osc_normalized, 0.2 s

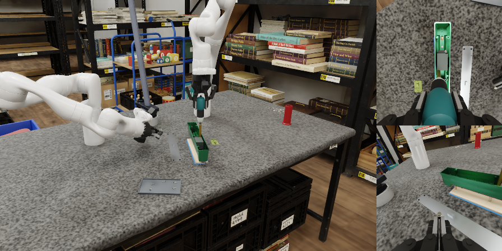R 325 -135 96, -32 85 -43, 94 25 -21, 2. L 434 13 228, 0 0 -100, -47 -88 0, 37. Camera 1412 -773 628, -75 55 -37, 59 81 1

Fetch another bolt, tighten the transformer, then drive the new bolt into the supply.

[0.000, 0.000, 0.000, 0.000, 0.000, 0.000, 1.00, 0.001, -0.001, -0.008, 0.000, 0.000, 0.000, 0.37]
